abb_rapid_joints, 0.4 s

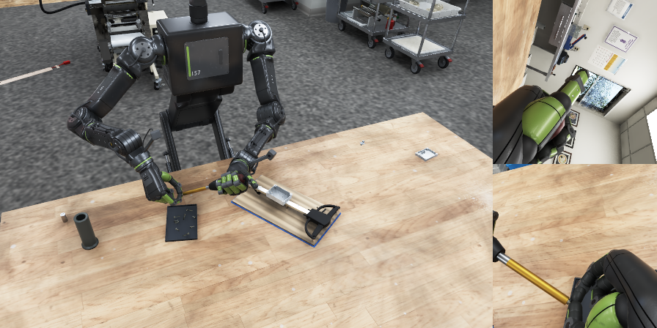R joints 32 51 -28 101 64 -60 65, 541 -231 108, 6 71 -70, 92 -30 -23, 0, tips 18 41 106, 19 53 107, 7 45 63, -10 43 56, -22 42 51. L joints 45 -4 -51 58 58 22 124, 650 -123 253, 30 -54 79, -89 14 44, 0, tips 68 -94 80, 21 -38 74, 5 -33 69, -11 -31 67, -29 -44 75. Torso joints 363. Base. Camera 1404 -378 907, -73 30 -62, 37 93 1
T_ROB_R: MoveAbsJ [31.5,51.0,-27.6,101.4,63.9,-59.7,64.6], vmax, fine, tool0;
T_ROB_R: g_MoveTo 0.0;
T_ROB_R: Set_thumb [17.7,41.0,105.7];
T_ROB_R: Set_index [19.0,53.3,107.1];
T_ROB_R: Set_middle [6.8,44.8,62.9];
T_ROB_R: Set_ring [-10.0,43.1,56.0];
T_ROB_R: Set_little [-21.8,42.0,51.3];
T_ROB_L: MoveAbsJ [45.4,-3.7,-51.5,57.8,58.5,22.0,123.7], vmax, fine, tool0;
T_ROB_L: g_MoveTo 0.0;
T_ROB_L: Set_thumb [68.0,-94.2,79.6];
T_ROB_L: Set_index [21.4,-38.3,74.5];
T_ROB_L: Set_middle [4.6,-33.2,69.0];
T_ROB_L: Set_ring [-11.0,-31.3,67.1];
T_ROB_L: Set_little [-28.7,-44.5,74.9];
Set_torso [363.4];
Set_base [0.0,0.0,0.0];

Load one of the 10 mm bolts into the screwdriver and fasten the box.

T_ROB_R: MoveAbsJ [36.1,48.7,-28.3,92.6,75.9,-65.8,56.4], vmax, fine, tool0;
T_ROB_R: Set_thumb [18.0,45.4,102.9];
T_ROB_R: Set_index [19.4,49.0,104.7];
T_ROB_R: Set_middle [6.8,44.4,63.3];
T_ROB_R: Set_ring [-9.9,42.7,55.9];
T_ROB_R: Set_little [-21.2,41.1,51.9];
T_ROB_L: MoveAbsJ [45.3,-3.8,-51.1,58.1,58.8,21.4,123.5], vmax, fine, tool0;
T_ROB_L: Set_thumb [64.6,-95.9,80.0];
T_ROB_L: Set_index [21.8,-38.9,71.2];
T_ROB_L: Set_middle [4.7,-34.6,64.7];
T_ROB_L: Set_ring [-11.0,-32.8,63.0];
T_ROB_L: Set_little [-28.8,-44.1,73.4];
Set_base [0.0,0.1,0.0];
